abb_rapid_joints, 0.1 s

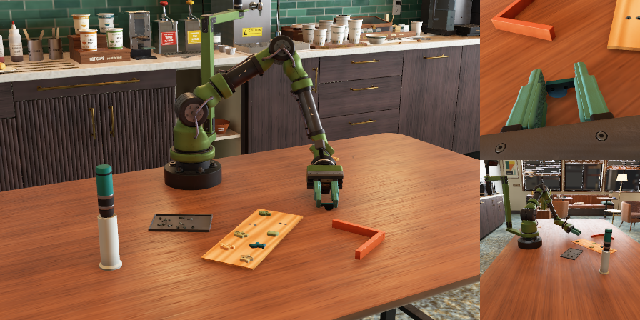R joints -33 54 -24 112 -90 63 -39, 419 -111 25, 24 -90 -35, -97 -26 0, 32. Camera 664 -1599 605, -29 91 -30, 95 31 0
MoveAbsJ [-33.4,54.3,-23.6,111.9,-89.5,62.9,-38.9], vmax, fine, tool0;
g_MoveTo 32.4;

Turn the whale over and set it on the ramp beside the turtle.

MoveAbsJ [-34.0,54.2,-23.1,111.9,-89.0,63.5,-39.2], vmax, fine, tool0;
g_MoveTo 30.2;
